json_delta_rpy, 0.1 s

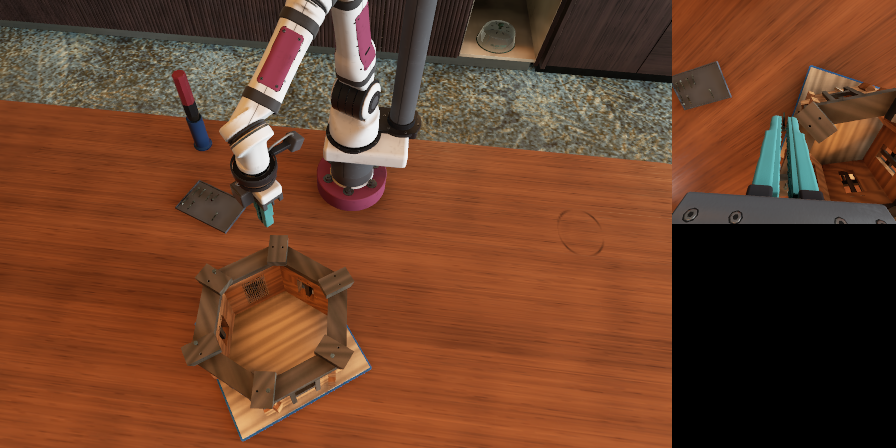R 266 -135 225, -8 -4 -100, 67 74 -8, 6. Camera 707 46 936, -53 -6 -85, -12 99 0

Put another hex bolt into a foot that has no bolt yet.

{"arm": {"position": {"x": 10.5, "y": 18.0, "z": 3.5}, "rotation": {"roll": -2.3, "pitch": -2.7, "yaw": -0.8}, "grip": 0.00}}
